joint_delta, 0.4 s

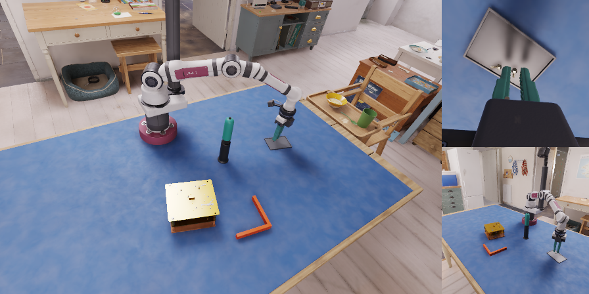R joints -57 69 46 -21 80 19, 290 466 35, -5 -1 -100, 25 -97 0, 12. Camera 864 -286 812, -57 43 -70, 51 85 11

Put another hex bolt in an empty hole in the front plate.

R500502508508485504500
